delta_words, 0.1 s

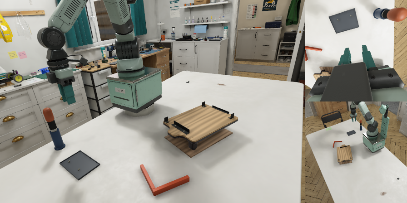R -343 258 651, 0 100 0, -72 0 69, 32. Camera 517, -3 41 91, 100 8 0

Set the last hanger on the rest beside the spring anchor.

R right 55 up 3 near 10 ccw 5
